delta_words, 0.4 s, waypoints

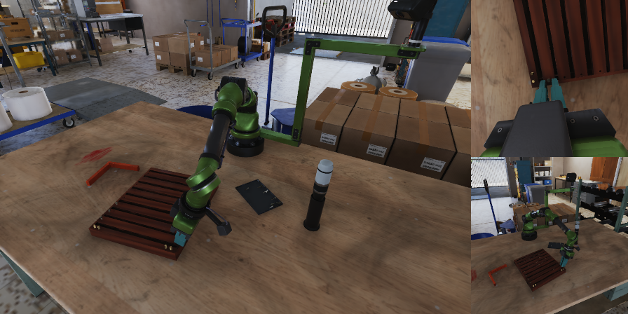R -136 538 442, -33 94 10, 30 0 95, 11. Camera 586, 0 54 84, 100 -1 0

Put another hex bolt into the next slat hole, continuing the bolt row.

R right 30 up 81 away 28 tipaway 8 ccw 26 tipleft 2 open 11
